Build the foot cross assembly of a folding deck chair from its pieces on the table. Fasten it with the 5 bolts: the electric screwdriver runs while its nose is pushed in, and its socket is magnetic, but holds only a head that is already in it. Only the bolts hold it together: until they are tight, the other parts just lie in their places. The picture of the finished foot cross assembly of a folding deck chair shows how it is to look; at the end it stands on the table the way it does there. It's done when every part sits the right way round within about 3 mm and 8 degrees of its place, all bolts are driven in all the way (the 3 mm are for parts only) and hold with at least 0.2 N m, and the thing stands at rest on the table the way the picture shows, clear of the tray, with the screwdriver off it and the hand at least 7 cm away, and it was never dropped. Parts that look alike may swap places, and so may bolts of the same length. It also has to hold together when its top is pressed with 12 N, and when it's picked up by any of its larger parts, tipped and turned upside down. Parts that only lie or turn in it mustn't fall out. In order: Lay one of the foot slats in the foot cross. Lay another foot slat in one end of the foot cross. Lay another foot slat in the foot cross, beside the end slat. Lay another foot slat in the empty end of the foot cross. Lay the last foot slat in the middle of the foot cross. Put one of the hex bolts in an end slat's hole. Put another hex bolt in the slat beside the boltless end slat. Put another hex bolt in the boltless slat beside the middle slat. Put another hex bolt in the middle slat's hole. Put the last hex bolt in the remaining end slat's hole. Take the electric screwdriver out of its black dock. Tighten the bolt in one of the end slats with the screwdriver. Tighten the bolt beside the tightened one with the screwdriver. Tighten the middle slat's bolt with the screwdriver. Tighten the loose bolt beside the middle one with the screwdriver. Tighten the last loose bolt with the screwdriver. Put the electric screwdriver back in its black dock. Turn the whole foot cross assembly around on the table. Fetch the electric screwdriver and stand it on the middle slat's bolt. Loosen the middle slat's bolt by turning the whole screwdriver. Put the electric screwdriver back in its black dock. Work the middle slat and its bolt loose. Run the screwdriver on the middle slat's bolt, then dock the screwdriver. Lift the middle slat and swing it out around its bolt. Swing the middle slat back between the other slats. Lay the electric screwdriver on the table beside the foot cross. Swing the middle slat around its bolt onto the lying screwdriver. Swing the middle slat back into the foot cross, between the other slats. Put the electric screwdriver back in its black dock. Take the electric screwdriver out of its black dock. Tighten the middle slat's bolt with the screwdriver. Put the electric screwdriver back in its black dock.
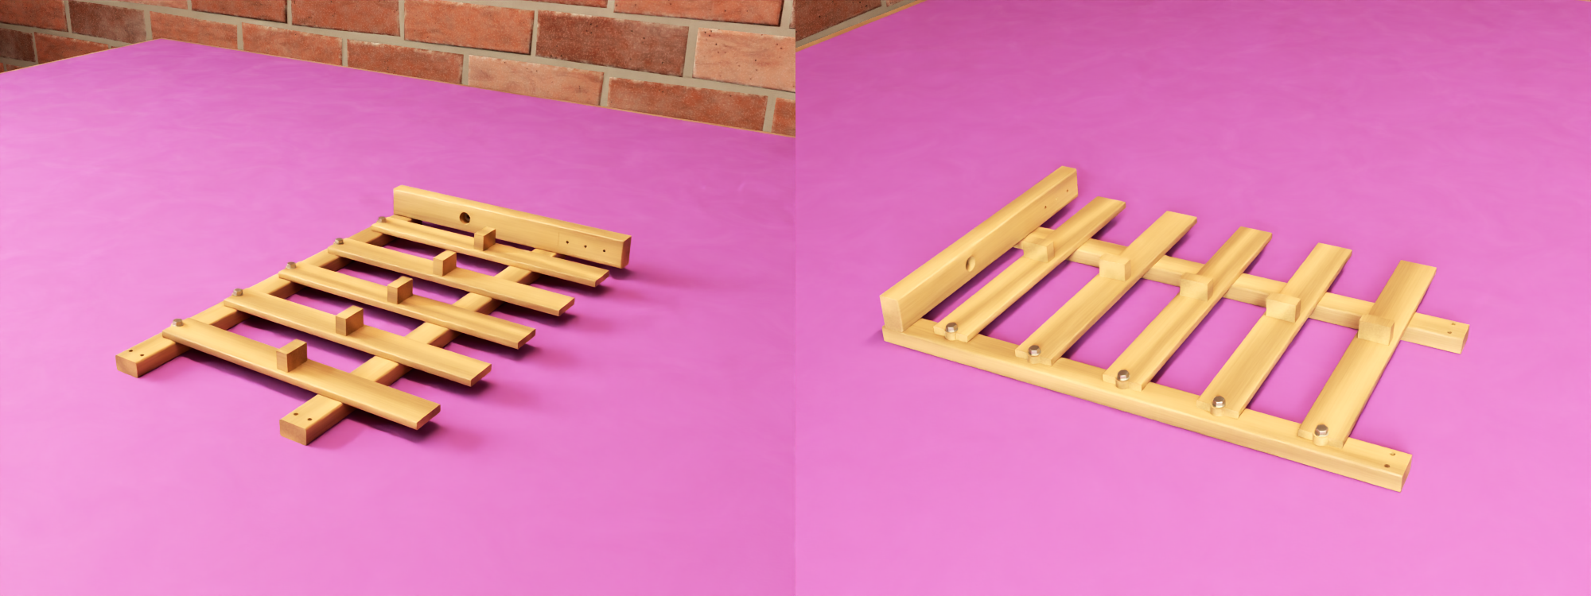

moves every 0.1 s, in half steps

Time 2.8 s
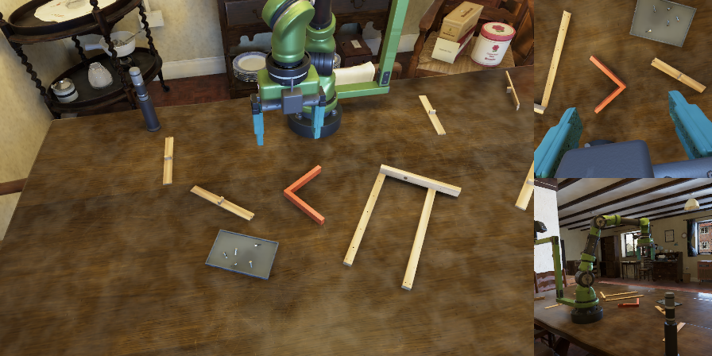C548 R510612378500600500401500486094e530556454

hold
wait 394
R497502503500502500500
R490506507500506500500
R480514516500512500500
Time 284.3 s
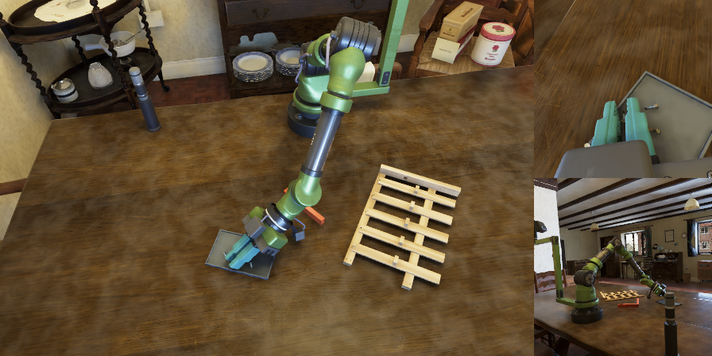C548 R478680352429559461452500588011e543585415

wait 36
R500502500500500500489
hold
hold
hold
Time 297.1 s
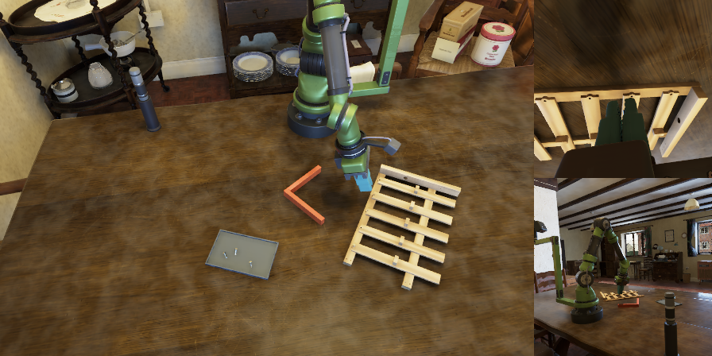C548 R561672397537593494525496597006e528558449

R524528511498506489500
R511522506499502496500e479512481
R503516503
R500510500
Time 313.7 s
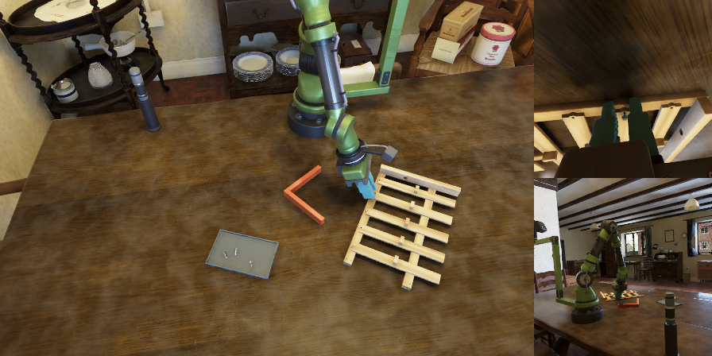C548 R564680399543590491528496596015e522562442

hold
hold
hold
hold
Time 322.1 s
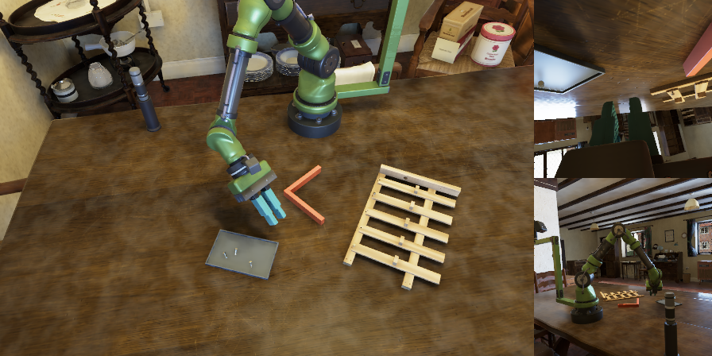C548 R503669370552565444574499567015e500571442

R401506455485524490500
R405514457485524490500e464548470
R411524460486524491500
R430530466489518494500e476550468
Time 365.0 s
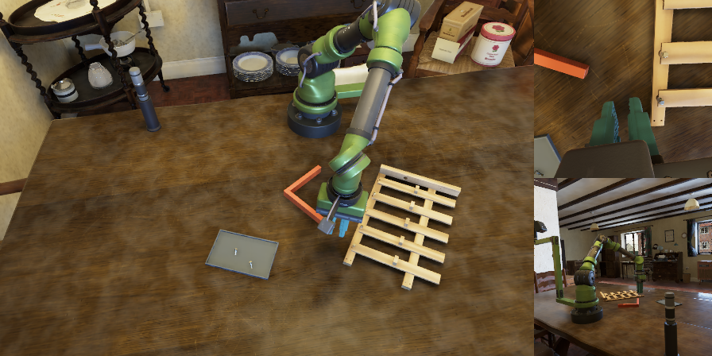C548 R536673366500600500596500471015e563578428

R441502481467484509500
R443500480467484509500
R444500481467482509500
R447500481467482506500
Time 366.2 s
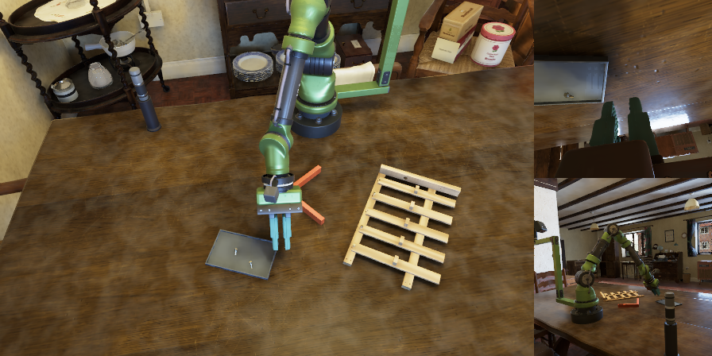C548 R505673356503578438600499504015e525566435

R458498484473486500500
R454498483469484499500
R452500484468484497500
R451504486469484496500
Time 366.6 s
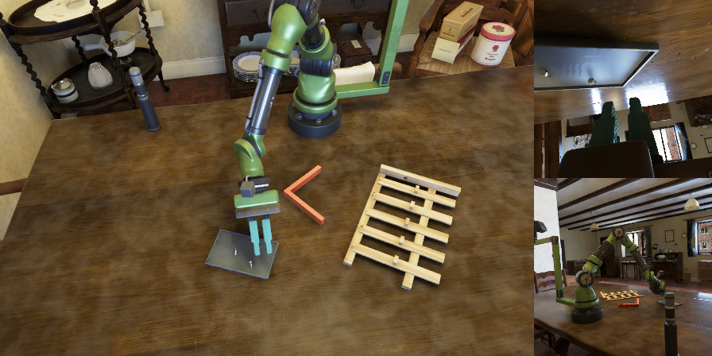C548 R495673352512562423599500516015e517571430

R459512489472486496500
R471520492480490496500
R482526495487494498500
R490528498493496498500
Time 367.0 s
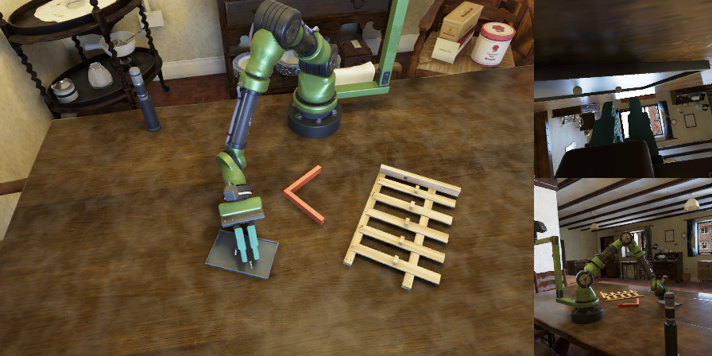C548 R489678351519551416597500522015e507580425

R497522500
R500514500
hold
R501502499
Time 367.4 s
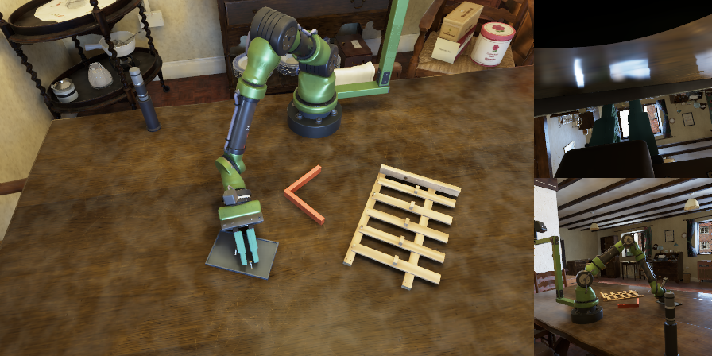C548 R489680351520550416597500523015e505583424

R501502499
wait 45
R500502500500500500485
hold
hold
hold
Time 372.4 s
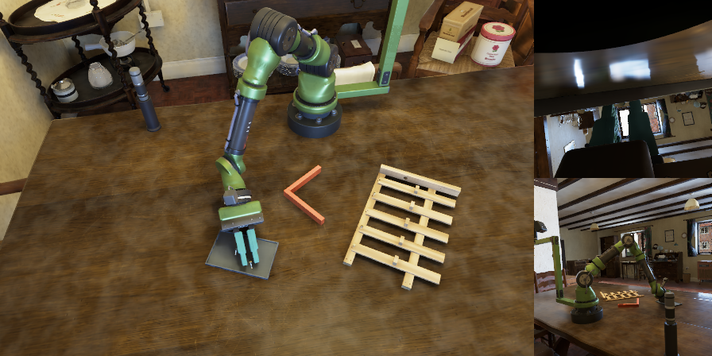C548 R489680351520550416597500523013e505583423

hold
hold
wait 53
R500500503
R501496501
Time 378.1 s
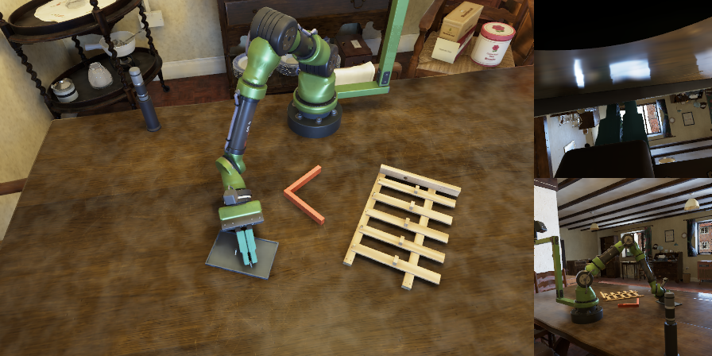C548 R489680351520550416597500523006e505583423

R501488501
R507472502503494500500
R513458505507488502500
R522460509510482505500
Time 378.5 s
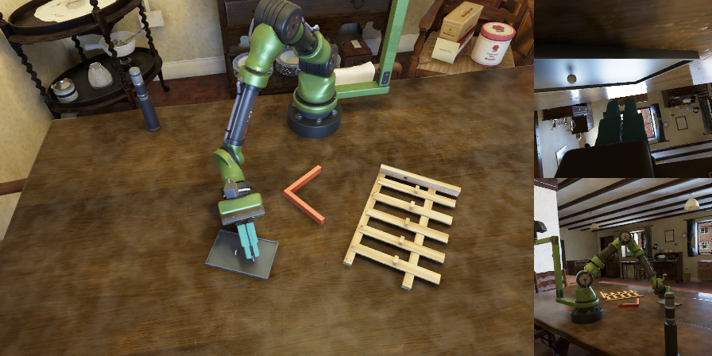C548 R491673352524553419596500529006e507578427

R532472514513476505500
R536484518517472506500
R539494521517470509500
R540500523517468509500
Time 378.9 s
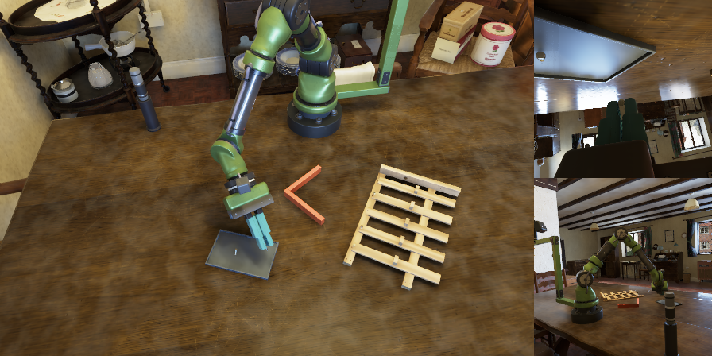C548 R500671356537564433587501549006e511573430

R540502523517468509500
R537500523517468512500
R539502524515468513500
R537504523514468512500
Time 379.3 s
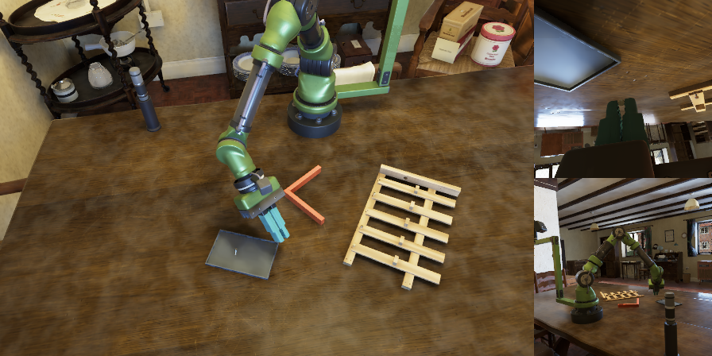C548 R508671361545575451572501569006e516571430

R536502521512468513500
R536502521512468516500
R535500522512468516500
R535500522511468515500
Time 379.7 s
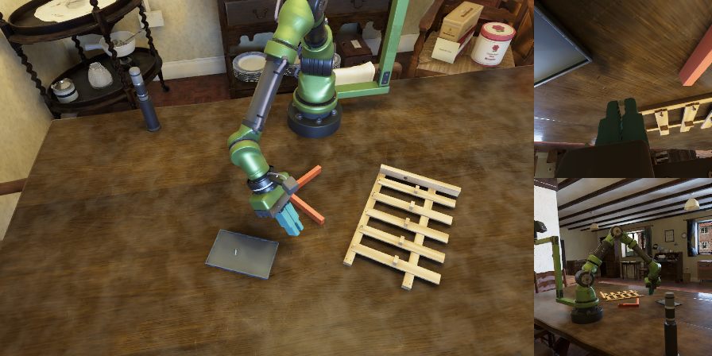C548 R516671366546584470553501585006e521570430

R535502522509468516500
R535500522508468517500
R535498522506468519500
R533498518506470519500
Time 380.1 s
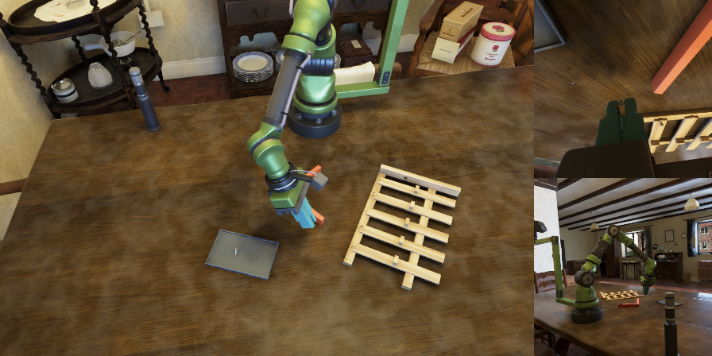C548 R524671371539591485531502595006e527568431

R532498517505470517500
R530498518504468519500
R530500518502468520500
R532500517501468518500
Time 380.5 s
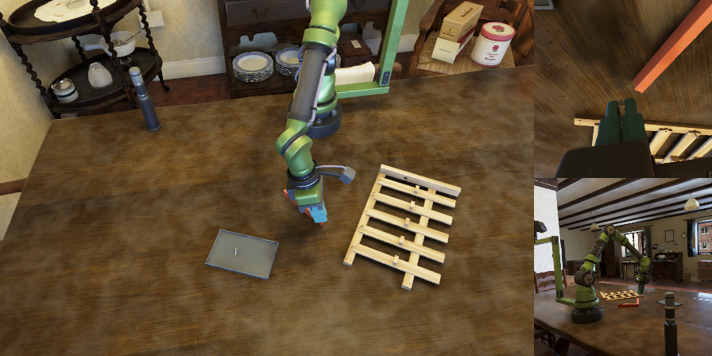C548 R531671375528596496506503600006e534566434

R532498517501468518500
R532498517499468520500
R529498517498468518500
R530500518497468517500
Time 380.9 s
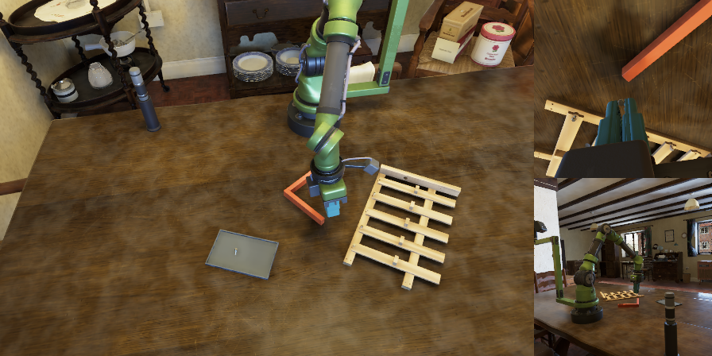C548 R537670379514599500481503598006e540564437

R532498517495468518500
R533498515495468518500
R533498515494470517500
R533498515491470517500
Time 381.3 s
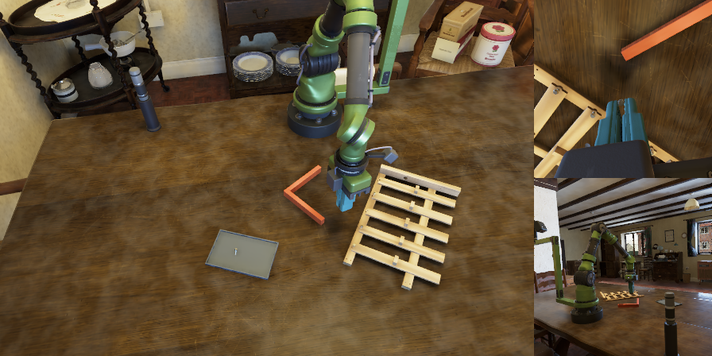C548 R545670382500600497458503591006e545562442

R532498514491468517500
R531498512491468517500
R531500512490468515500
R532498511488468514500
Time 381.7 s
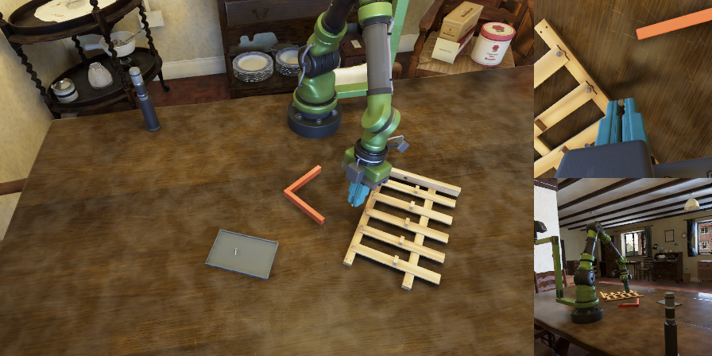C548 R552670385490599487436503577006e550560448

R535498511487468512500
R534502510487470512500
R531508510487472512500
R527518508488476508500
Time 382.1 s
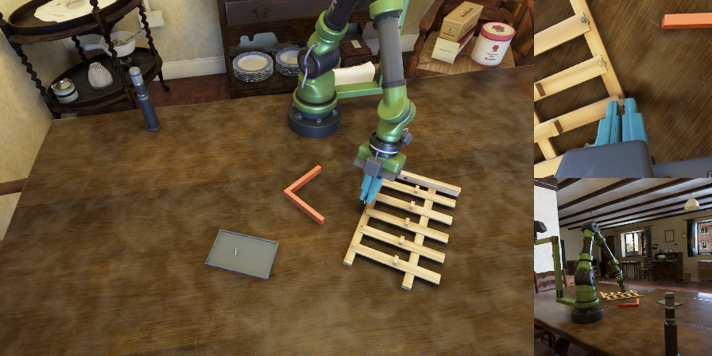C548 R559671387485596475420504560006e553559453

R521526505491482505500
R513528505496490504500
R506524503497494503500
R503516500
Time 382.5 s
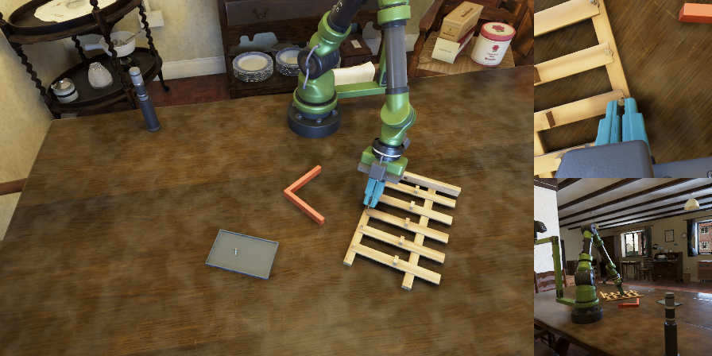C548 R561676388485594470415503553006e558561452

R501508499
R500504500
hold
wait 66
R500502500
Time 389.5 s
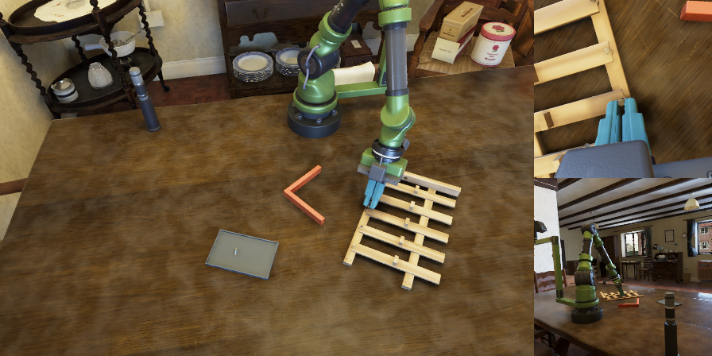C548 R561677388485594470416504553006e559561451

R499504499
R499506499
R501506499
R503508500
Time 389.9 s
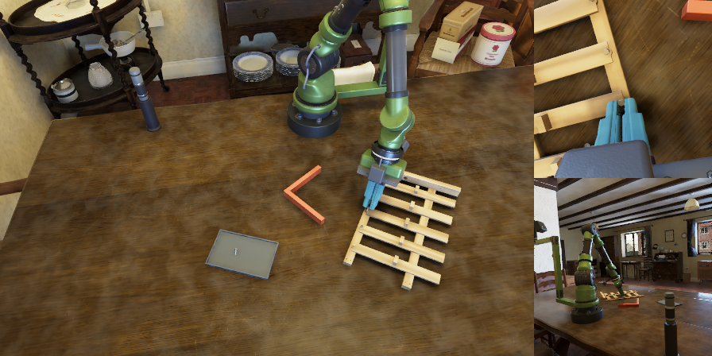C548 R561678388485594470416503553006e560562450

R501508501
hold
R500506500
hold
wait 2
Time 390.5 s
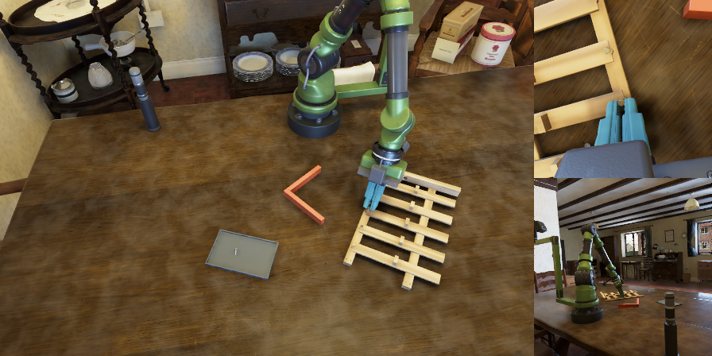C548 R562679388485594470416504553006e561562450

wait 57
R499502501
R499498501
hold
R500498500
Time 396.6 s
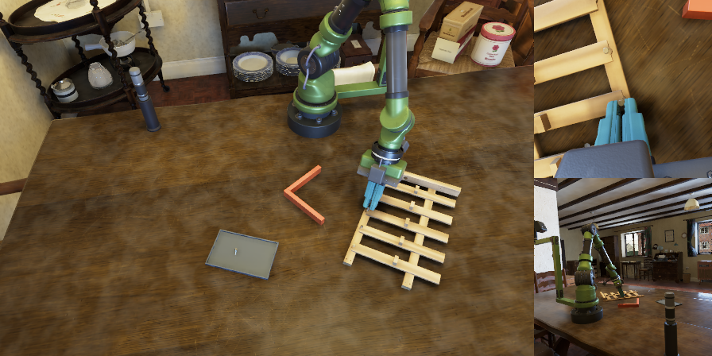C548 R561679388485594470416503553006e560562450

R500500500
R500504500
R500506500
R501506501
hold
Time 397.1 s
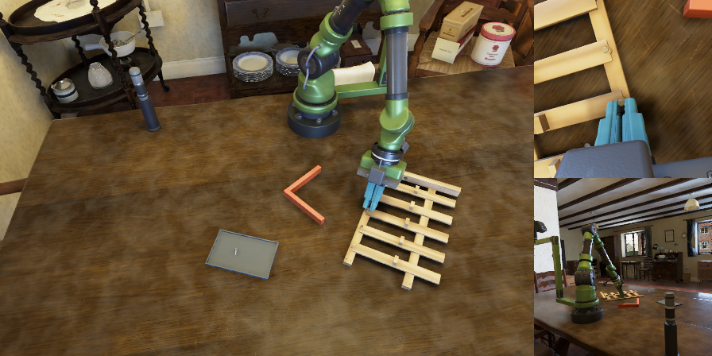C548 R562680388485594470416504553006e561562450

hold
hold
hold
hold
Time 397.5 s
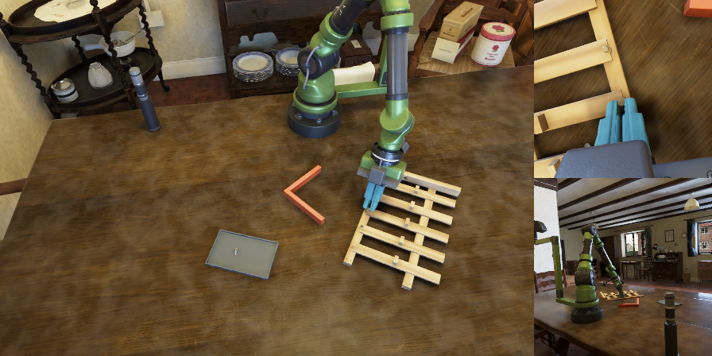C548 R562680388485594470416504553006e561562450

hold
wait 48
R500500500500500500514
R500500500500500500509
hold
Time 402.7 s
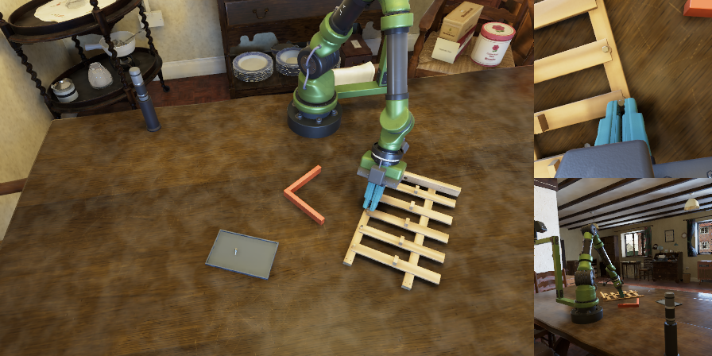C548 R562680388485594470416504553011e561562450

hold
hold
hold
hold
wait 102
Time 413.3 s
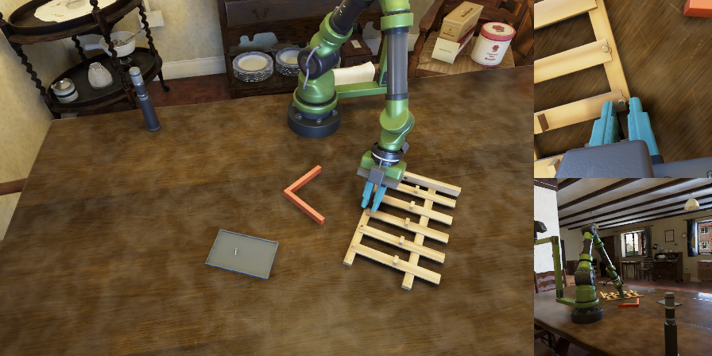C548 R562680388485594470416504553015e561562450

R499496499
R497490500
R492478497499498501500
R479464492497496503500
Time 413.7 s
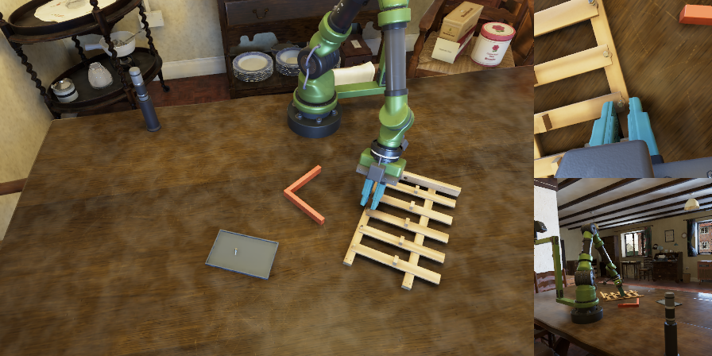C548 R561677387485594469415503553015e559561451

R457460486491492505500
R431466479488490508500
R416476474486486508500
R403490470483484511500
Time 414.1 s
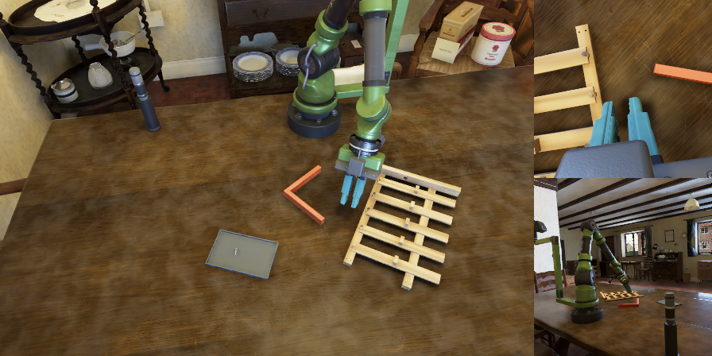C548 R544669382483589459410503544015e552558455

R399498468481484512500
R398502467481484509500
R398502464481482509500
R401502464480482511500
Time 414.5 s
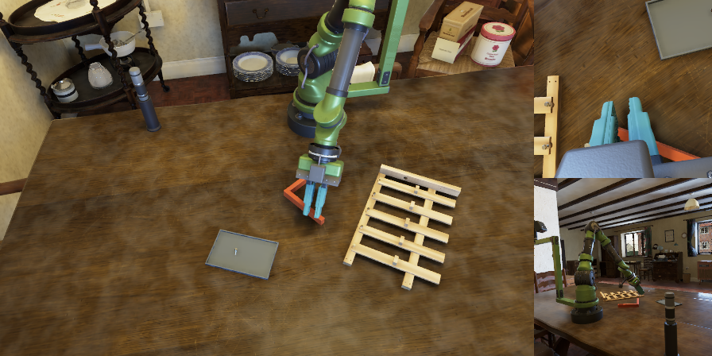C548 R522670375483581444405502531015e553560449

R401498464478484509500
R401496464479484506500e485534432
R401498464479484506500
R402502463479484506500
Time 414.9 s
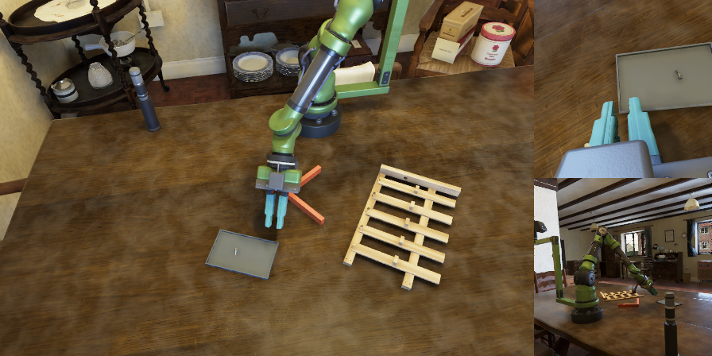C548 R500670367487570430402501519015e550568434

R408510463480484505500
R416518466481484504500e435554430
R432526474483488502500
R453532481487492501500
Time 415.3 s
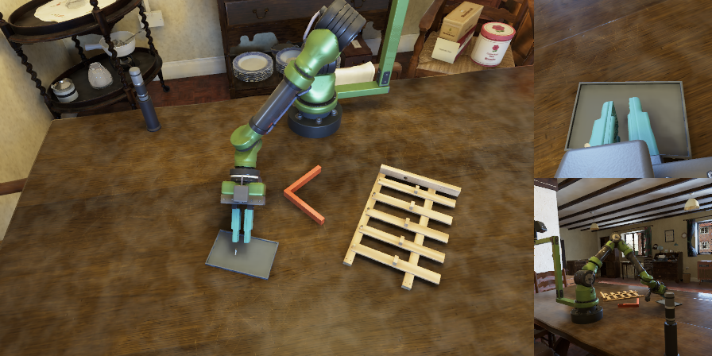C548 R483675360494561421400500508015e536579419

R472532488493496501500
R489528494
R496520498
R500514500500500500500
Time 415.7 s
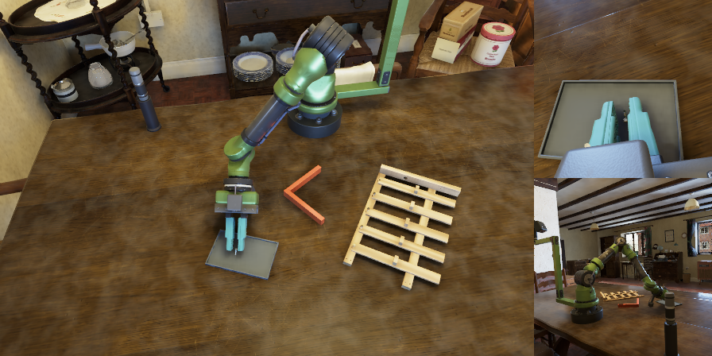C548 R480680359494559419400500507015e531585415

R500506500
R500502500
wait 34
R500500500500500500485
hold
hold
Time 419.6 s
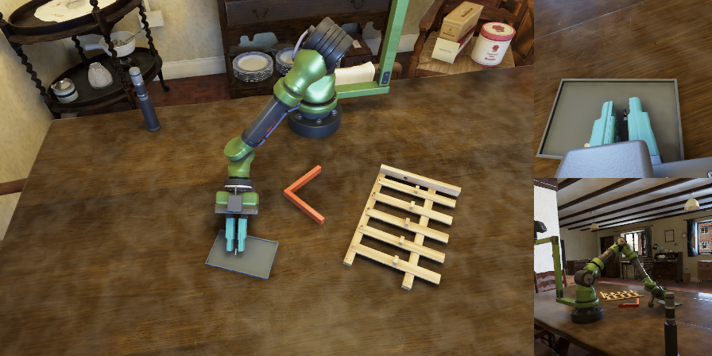C548 R480681359494559419400500507015e531586414

hold
hold
hold
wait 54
R500496500
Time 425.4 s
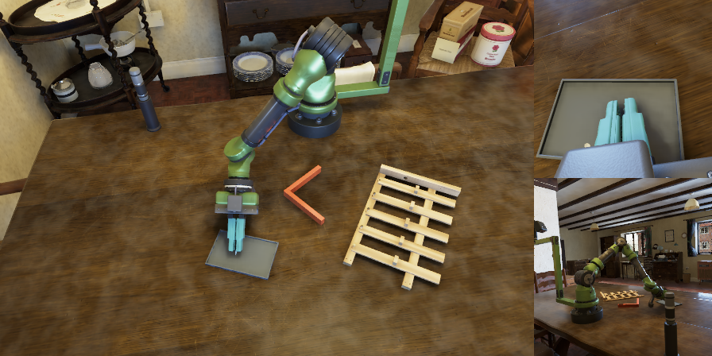C548 R480680359494559419400500507006e531586414

R501488501
R511472509503502500500
R523460516507508499500e541458533
R540460528514514498500
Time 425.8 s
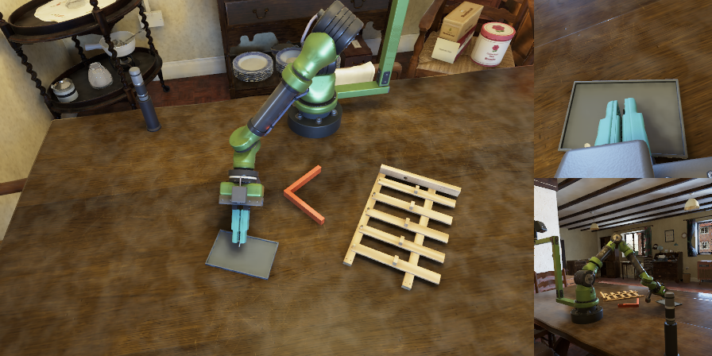C548 R484674362491562422401500511006e535580418

R557466540520518498500
R566480550523524495500
R572492556524526494500e557448578
R576498558526526492500
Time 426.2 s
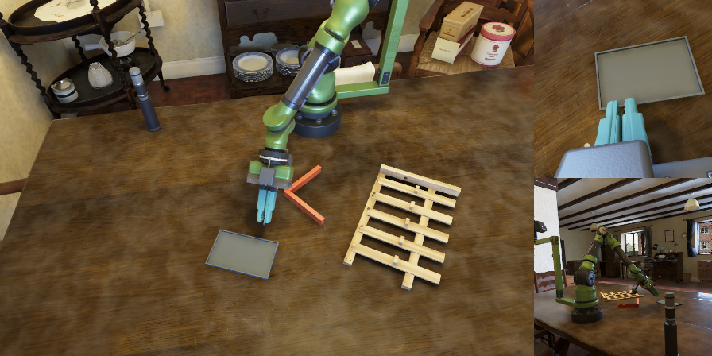C548 R499670373481575436404500529006e549567434

R576500555527526491500
R565502546523522489500
R551502534519520491500
R544502530517518492500
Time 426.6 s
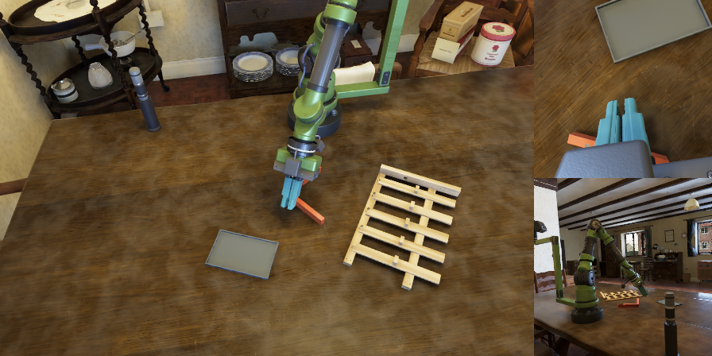C548 R512670383477585453411501545006e547558450

R548500531517520492500
R553500536517522489500
R558502539520524487500
R564504539522524485500
